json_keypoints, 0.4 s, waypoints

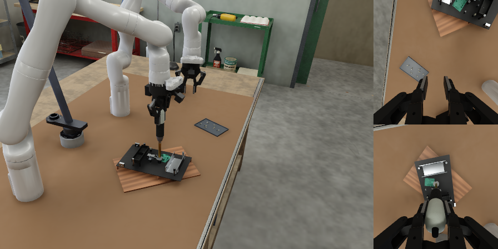R 427 -13 240, 2 1 -100, -14 -99 -1, 31. L 451 259 251, 0 0 -100, -94 -34 0, 33. Camera 830 -972 829, -25 82 -51, 94 33 6
{"right": {"points": [424.3, -13.6, 360.3, 430.7, 12.4, 240.6, 423.8, -37.8, 240.1]}, "left": {"points": [450.4, 258.7, 371.3, 425.8, 250.3, 251.2, 475.6, 268.1, 251.4]}}

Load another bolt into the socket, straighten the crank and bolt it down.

{"right": {"points": [423.4, -14.0, 353.5, 429.4, 7.2, 233.8, 423.8, -33.1, 233.3]}, "left": {"points": [450.4, 258.6, 371.0, 425.9, 250.2, 250.9, 475.6, 268.1, 251.1]}}
